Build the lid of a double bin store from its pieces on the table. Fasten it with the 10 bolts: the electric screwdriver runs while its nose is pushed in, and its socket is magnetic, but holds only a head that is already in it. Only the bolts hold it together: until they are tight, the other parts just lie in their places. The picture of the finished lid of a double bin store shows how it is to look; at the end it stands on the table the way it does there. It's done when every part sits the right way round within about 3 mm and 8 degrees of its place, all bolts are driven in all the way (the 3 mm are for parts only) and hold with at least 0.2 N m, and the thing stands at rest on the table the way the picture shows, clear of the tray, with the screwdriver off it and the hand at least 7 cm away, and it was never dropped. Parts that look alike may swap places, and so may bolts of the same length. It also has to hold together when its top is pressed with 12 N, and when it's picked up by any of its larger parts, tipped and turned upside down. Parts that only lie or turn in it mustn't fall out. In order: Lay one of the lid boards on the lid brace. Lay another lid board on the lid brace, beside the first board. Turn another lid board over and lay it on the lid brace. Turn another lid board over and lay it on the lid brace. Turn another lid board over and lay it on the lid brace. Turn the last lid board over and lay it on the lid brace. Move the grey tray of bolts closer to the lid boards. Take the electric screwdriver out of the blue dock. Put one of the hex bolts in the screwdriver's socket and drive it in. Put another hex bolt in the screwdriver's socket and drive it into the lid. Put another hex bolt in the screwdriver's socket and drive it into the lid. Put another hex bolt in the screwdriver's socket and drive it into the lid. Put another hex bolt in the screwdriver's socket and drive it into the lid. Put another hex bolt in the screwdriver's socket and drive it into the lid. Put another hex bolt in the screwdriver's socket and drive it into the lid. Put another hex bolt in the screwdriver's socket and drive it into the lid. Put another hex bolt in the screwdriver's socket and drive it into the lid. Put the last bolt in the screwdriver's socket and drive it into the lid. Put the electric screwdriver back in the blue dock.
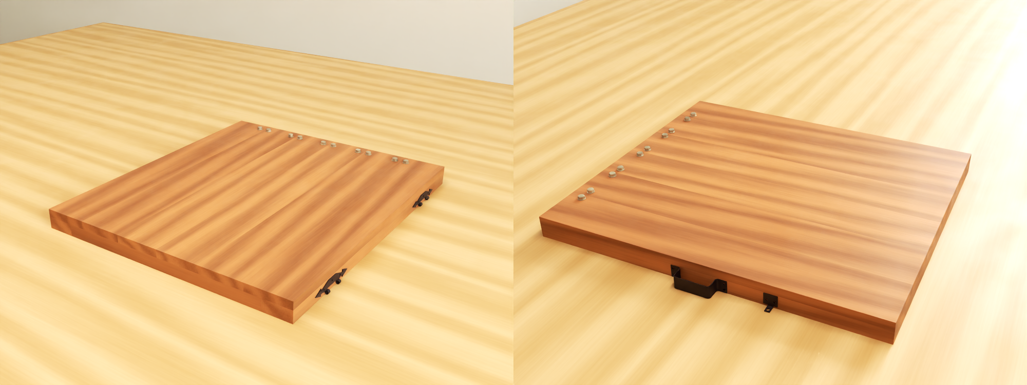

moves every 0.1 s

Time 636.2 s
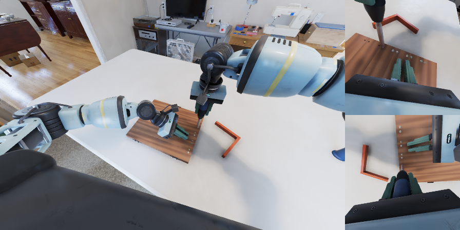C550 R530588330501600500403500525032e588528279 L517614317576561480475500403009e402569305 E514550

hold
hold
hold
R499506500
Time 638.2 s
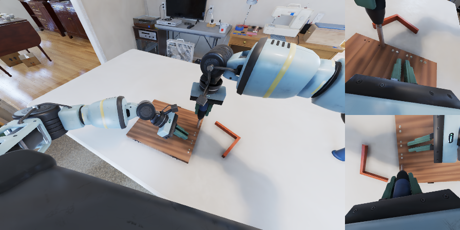C550 R531589330500600500403500525032e588528279 L517614317577561480475500403009e402569305 E514550

hold
R500506500
hold
hold
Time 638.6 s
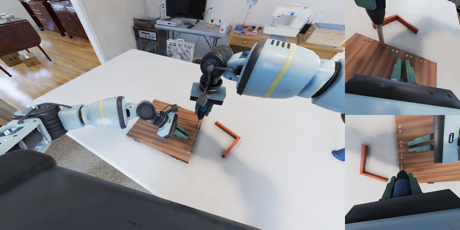C550 R531590330500600501403500525032e588528279 L517614317577561480475500403009e402569305 E514550

R500506500
hold
hold
hold
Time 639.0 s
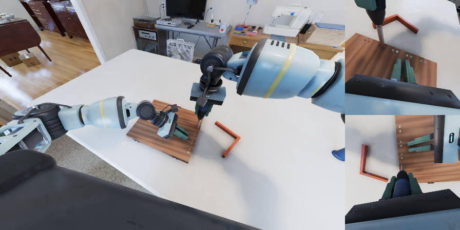C550 R531590330500600501403500525032e588528279 L517614317577561480475500403009e402569305 E514550

hold
hold
hold
hold
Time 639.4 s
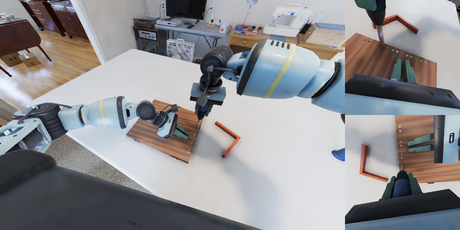C550 R531590330500600501403500525032e588529279 L517614317577561480475500403009e402569305 E514550

hold
hold
hold
hold
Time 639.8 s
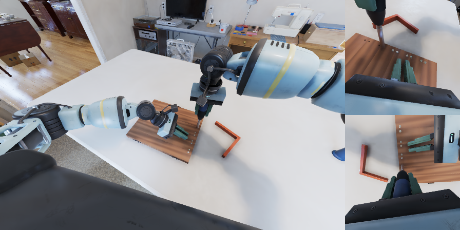C550 R531590330500600501403500525032e588529279 L517614317577561480475500403009e402569305 E514550

hold
hold
hold
hold
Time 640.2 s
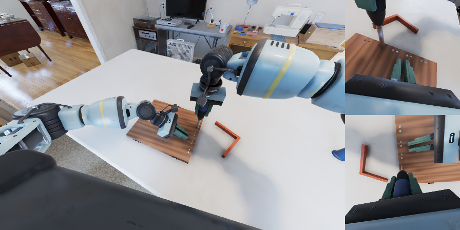C550 R531590330500600501403500525032e588529279 L517614317577561480475500403009e402569305 E514550

hold
hold
hold
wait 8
R500504500
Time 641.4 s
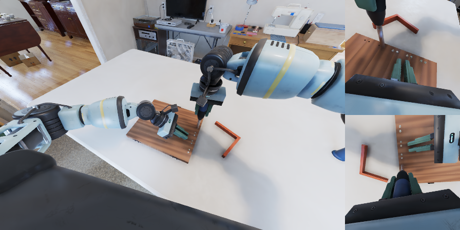C550 R531590330500600501403500525032e588529279 L517614317577561480475500403009e402569305 E514550

R500498500e499496500
R499491500
R499486501
R500481500 L499502500
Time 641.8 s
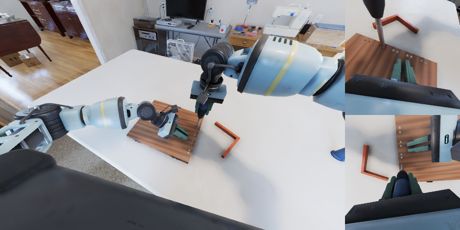C550 R530587330500600500403500525032e588528279 L517615317577561480475500403009e402570305 E514550

R500482500 L493497501
R500487500 L485492504501501501500
R500493500 L475485510505504500500
L466484515511509501500
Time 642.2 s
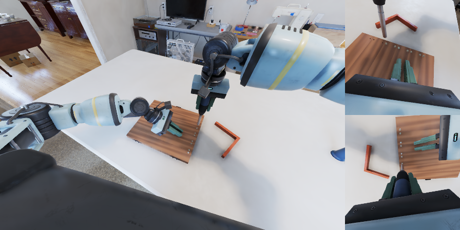C550 R530582330500600500403500525032e588525279 L508611320575563480471505405009e397567303 E514550

L461489520521518502500
L460495522530526503500
L462500522534531503500
L466502522533534504500e492489500
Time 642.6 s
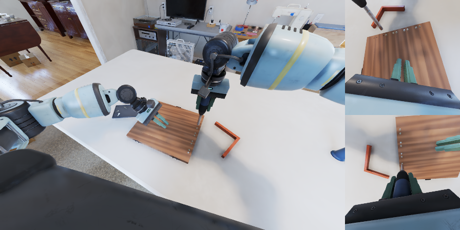C550 R530582330500600500403500525032e588525279 L491609330565574483436541435009e390562300 E514550

L469502521531535505500
L470501520530537505500
L470501519529538505500
L471501518527539505500
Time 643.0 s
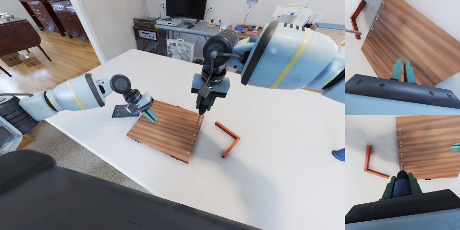C550 R530581330500600500403500525032e588524279 L478609339551585486414551501009e388558300 E514550

L472500518525540506500e500491502
L473500518523541507500
L473501518522542507500
L472501518520542507500
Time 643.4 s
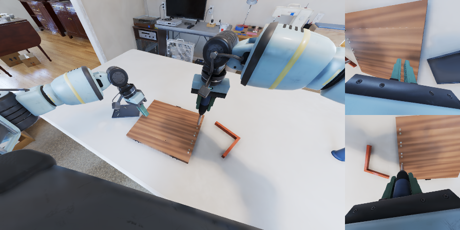C550 R530582330500600500403500525032e588525279 L466609347534593491432532567009e388555301 E514550

L470500518518543508500e501491503
L470500518516544509500
L469500519513545509500
L468500520511545509500
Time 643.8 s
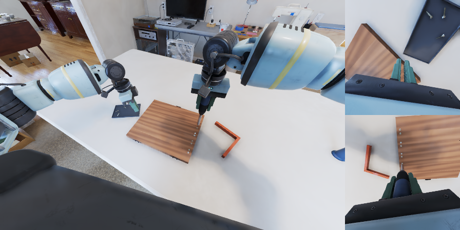C550 R530582330500600500403500525032e588524279 L452609355517598495488507599009e389552302 E514550

L465500522510545510500
L464500523508544510500e502491503
L466501521505537509500
L470503518503528507500
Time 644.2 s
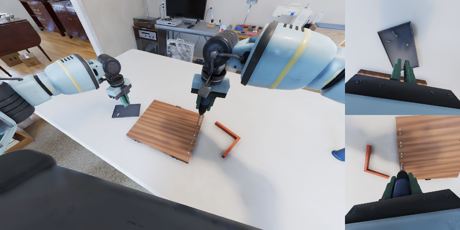C550 R530581330500600500403500525032e588524279 L437609365502600499546500589009e389549303 E514550

L481508512502516504500
L492511505
L498508501
hold
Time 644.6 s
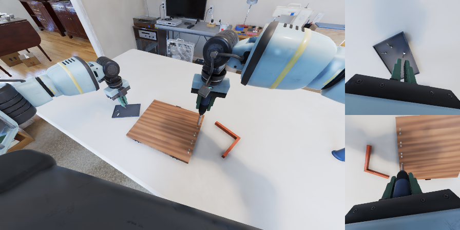C550 R530581330500600500403500525032e588524279 L433613367500600500554500584009e390550304 E514550

hold
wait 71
R500496500 L500502500500499500500
R501488499 L499508501500496500500
R503481497501500502500e506489495 L499513502500494500500
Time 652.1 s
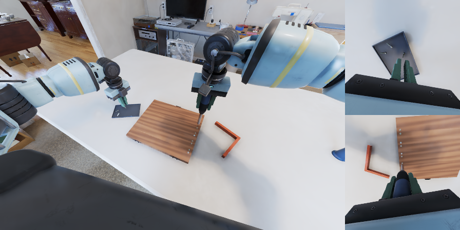C550 R531579330500600500403500525032e588523278 L433614367500600500551500586009e390551304 E514550

R507479493503500510500 L499514503500494500500e503504501
R511480488504500518500 L499513503500495500500
R511482487505500522500 L500509502501497500500
R510488488505500522500 L500509499
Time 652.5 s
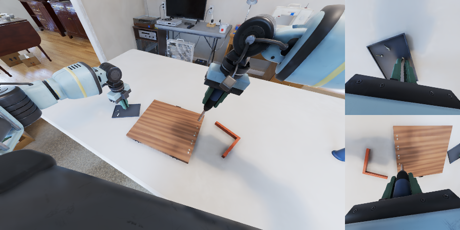C550 R534571326477597506406476524032e603523270 L433620368500600500545500589009e391553304 E514550

R509487490505500519500
R508489490504500516500 L499500500500500500491
R507491492503500512500
R506493494501500507500
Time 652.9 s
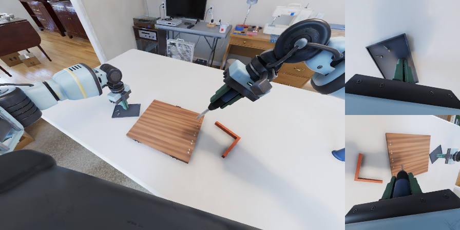C550 R538566321454588513415452522032e616530260 L433620368500600500545500589001e391553304 E514550

R503497497500500503500
hold
hold
hold
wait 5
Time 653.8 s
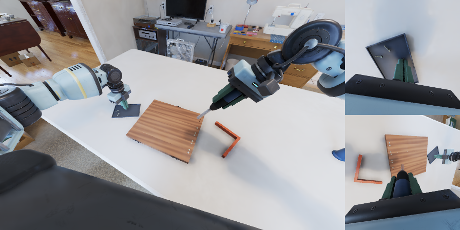C550 R538566321452587513416450522032e618530259 L433620368500600500545500589001e391553304 E514550

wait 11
L500499500
L501492500
L504484498500498499500
L516482492499490497500
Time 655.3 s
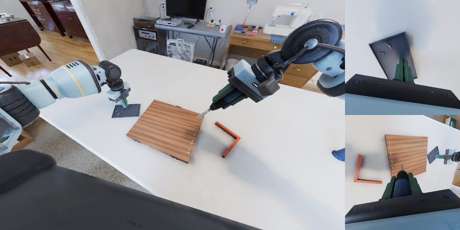C550 R538566321452587513416450522032e618530259 L434616367501600501542499591001e391552304 E514550

L530484486498480495500
L539487482496469493500
L543490480493461491500e503501502
L542493479491458490500
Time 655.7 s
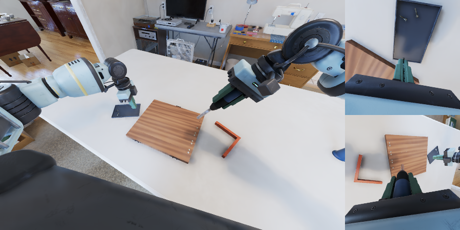C550 R538565321452587513416450522032e618530259 L452610359513599497494504600001e392551304 E514550

L539493480489457490500
L537493482487456490500
L535494483486456491500e502503500
L534495484484457492500
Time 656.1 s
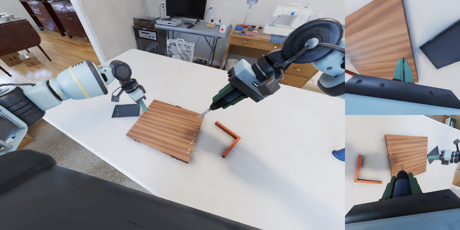C550 R538566321452587513416450522032e618530259 L468608351531595492436527572001e393554305 E514550

L534495484482458492500
L534495484480459492500
L534494485478460492500e504505501
L534494484476461493500
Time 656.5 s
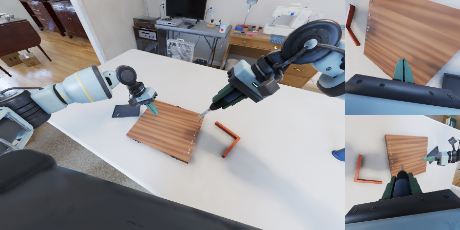C550 R538566321452587513416450522032e618530259 L483605344548587487413549511001e394557305 E514550

L534493484474462494500
L535493484473463495500
L536492483472464495500
L537491482470465495500e508504503
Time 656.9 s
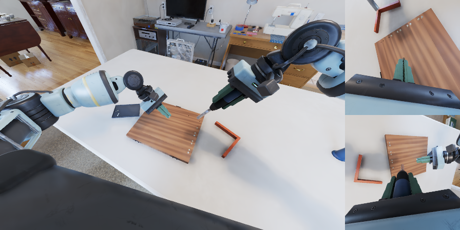C550 R539566321452587513416450522032e618530259 L498602337562577483430545444001e398560306 E514550

L538491482468467495500
L541492481468470496500
L542493480469473497500
L537491482475479497500
